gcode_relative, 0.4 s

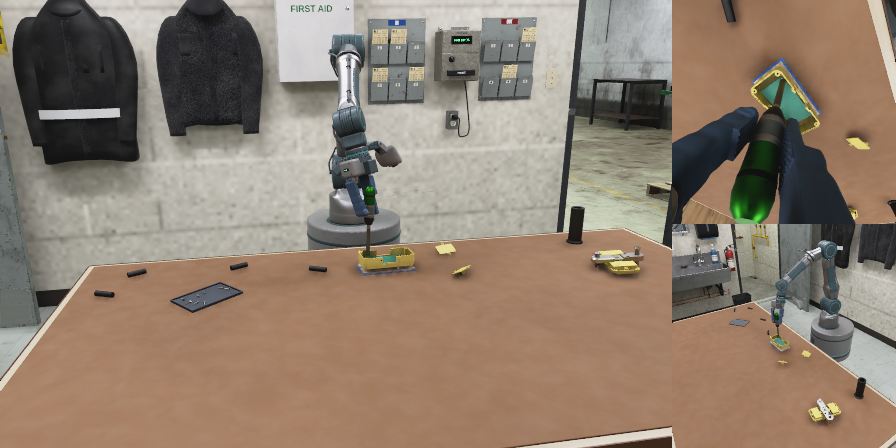R 428 207 160, 10 28 -95, -94 35 1, 29. Base. Camera 1810 648 550, -89 -35 -28, -36 93 -2

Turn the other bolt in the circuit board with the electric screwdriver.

G91 G1 X-0.3 Y-0.3 Z-2.7 A0.0 B0.0 C0.0 S0.1
